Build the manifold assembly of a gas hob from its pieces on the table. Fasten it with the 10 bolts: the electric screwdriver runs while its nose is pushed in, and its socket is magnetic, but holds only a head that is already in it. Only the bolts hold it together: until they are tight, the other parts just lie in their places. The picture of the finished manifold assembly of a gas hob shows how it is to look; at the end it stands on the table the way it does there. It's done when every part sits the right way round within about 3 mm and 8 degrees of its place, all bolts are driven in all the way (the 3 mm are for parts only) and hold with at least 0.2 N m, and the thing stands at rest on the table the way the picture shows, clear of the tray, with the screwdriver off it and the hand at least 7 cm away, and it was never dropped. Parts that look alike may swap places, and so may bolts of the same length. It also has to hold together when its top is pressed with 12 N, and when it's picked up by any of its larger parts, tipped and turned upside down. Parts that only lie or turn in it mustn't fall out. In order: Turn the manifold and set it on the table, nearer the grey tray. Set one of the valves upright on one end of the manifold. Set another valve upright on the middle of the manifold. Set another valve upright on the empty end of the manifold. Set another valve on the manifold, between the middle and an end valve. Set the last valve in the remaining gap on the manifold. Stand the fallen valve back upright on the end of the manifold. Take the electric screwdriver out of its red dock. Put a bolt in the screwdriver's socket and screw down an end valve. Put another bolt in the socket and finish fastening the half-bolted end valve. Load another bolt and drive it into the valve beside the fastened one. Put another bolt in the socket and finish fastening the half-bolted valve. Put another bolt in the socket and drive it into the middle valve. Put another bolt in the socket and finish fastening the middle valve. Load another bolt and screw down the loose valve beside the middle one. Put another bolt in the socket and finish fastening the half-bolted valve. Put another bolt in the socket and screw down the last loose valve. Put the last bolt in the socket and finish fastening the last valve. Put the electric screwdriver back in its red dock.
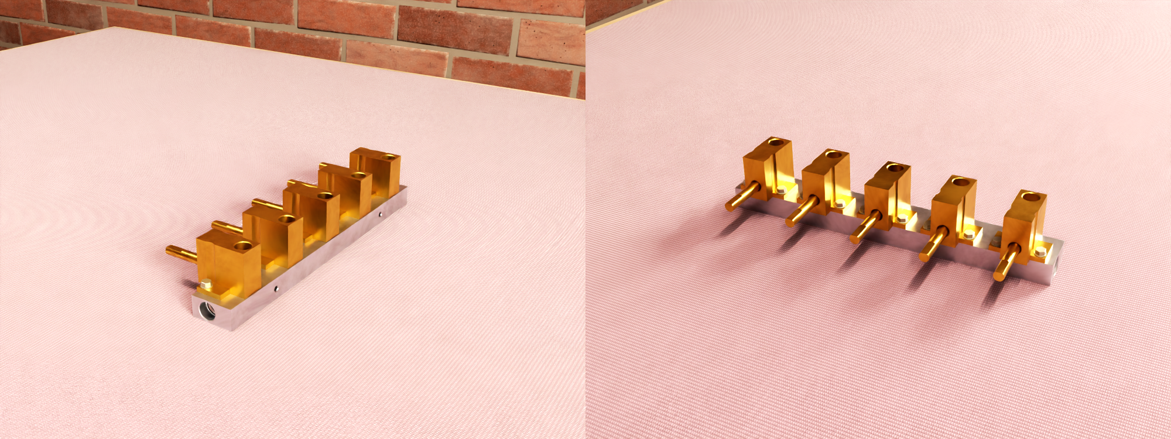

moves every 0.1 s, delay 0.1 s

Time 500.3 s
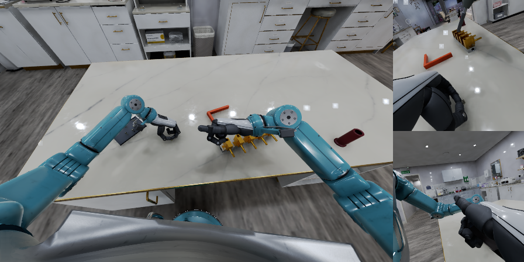C555 R504586292442555440420474554000t566595579i522531568m505529566e599589261 L474631331505593464406492466000t518460606i519447608m507455566e411591285

R484528483515490492500 L537501498495517496500
R483534485515490492500 L536502498495517496500
R483537485515490492500 L533504498496516496500
R484538482515490492500 L526505499498513497500i502510493
R486538481515491492500 L518505500499508498500t501491495
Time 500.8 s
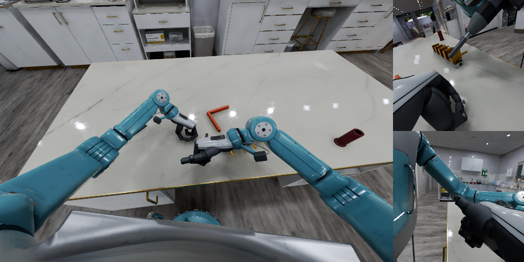C555 R496604284462576448408475531000t566595579i522531568m505529566e592593263 L492632330499590456400498497000t518460606i519447608m507455566e430587295

R486538482514491493500 L510505500499504499500t501490495i502511492m500500499
R489535486512492494500 L504506499t501492496i501510493
R492529493510494495500 L501505500
R496523501507496496500
R498516506 Lt501491495
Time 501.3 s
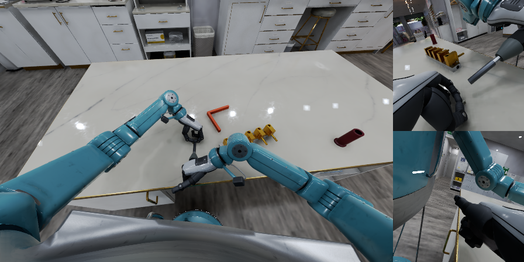C554 R491623278477589460403481513000t566595579i522531568m505529566e587596262 L496634330498589455400499503000t518460606i521447608m507455565e434586296

R499510508502500499500 Li500511492
R500506506 Lt501490494
R500503503
Lt501489494i501512491m500500499
R500499501
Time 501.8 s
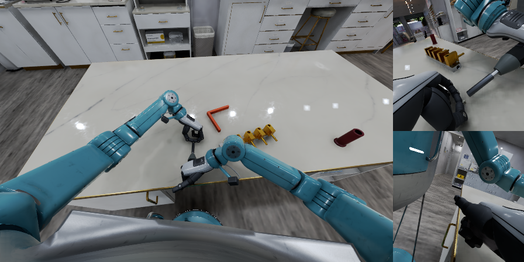C554 R491628280479590462402482512000t566595579i522531568m505529566e586596263 L496634330498589455400499503000t518460606i520447608m507455565e434586296

L500502500500500500500t502488493i502513490
Lt502487493m500500499
Lt502487492
hold
hold
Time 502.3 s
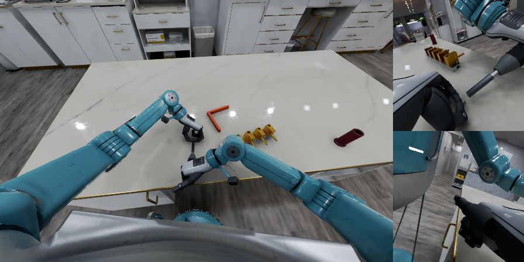C554 R491628280479590462402482512000t566595579i522531568m505529566e586596263 L496634330498589455400499503000t518460606i519447608m507455564e434586296

Lm500500499
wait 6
R500501501502500500500
R501502502
R501504503502500501500
R500506504502500501500
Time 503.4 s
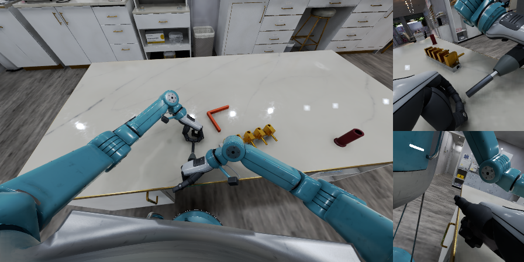C554 R491629281478590463402481511000t566595579i522531568m505529566e586596262 L496634330498589455400499503000t518460606i519447608m507455563e434586296

R500506504502499500500
R500505504502499500500
R501505506502500500500
R501504506
R501503506 L499501500500500500500
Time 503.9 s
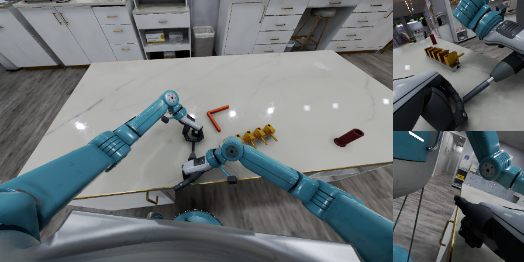C554 R491632283478591465403480510000t566595579i522531568m505529566e585597262 L496634330498589455400499503000t518460606i519447608m507455563e434586297

R501503507
R501503508 L500501499
R501502508 Lt502487493
R501501507 Li503514490
R501501505
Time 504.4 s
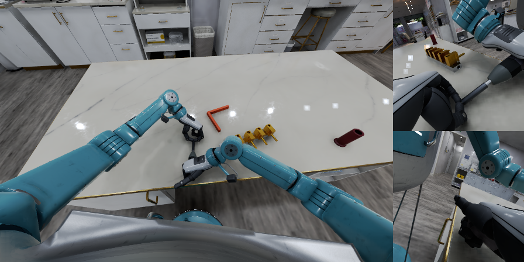C554 R491633285478591466402480510000t566595579i522531568m505529566e584597263 L496634330498589455400499503000t518460606i519447608m507455563e434586297

L499503497
L499502497
L499503497
hold
Li503514489
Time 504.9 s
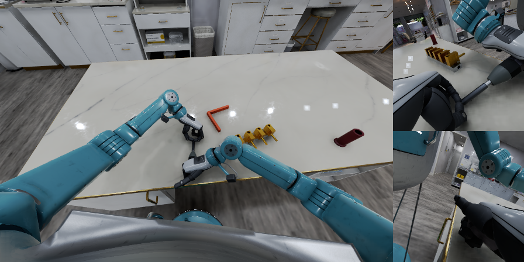C554 R491634285478591466402480510000t566595579i522531568m505529566e584597263 L496634330498589455400499503000t517460606i519447608m507455563e435586297

hold
hold
Lt503489494
hold
hold
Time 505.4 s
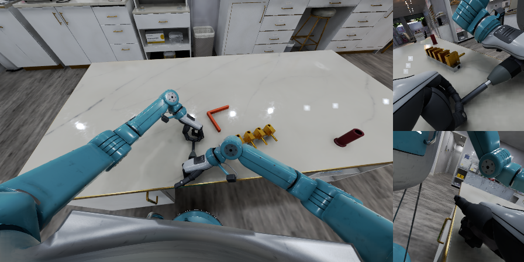C554 R491634285478592466402480510000t566595579i522531568m505529566e584597263 L496634330498589455400499503000t517459605i519447608m507455563e435586297

Lt503488494
hold
hold
hold
hold
